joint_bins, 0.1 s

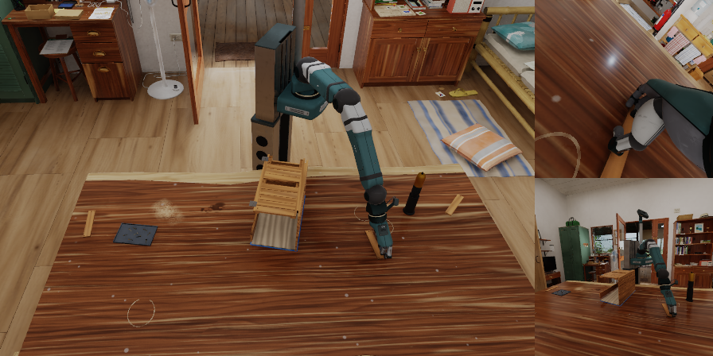R joints 46 76 57 18 12, 568 -498 3, 1 18 -98, 55 -82 -14, 28, tips 16 17 106, 16 77 108, 6 44 74. Torso joints 666. Base. Camera 550 -1558 1282, -29 67 -69, 91 41 1

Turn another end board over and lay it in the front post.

132 126 132 126 128 75 128 128 128 128 128 128 128 128 128 128 128 128 128
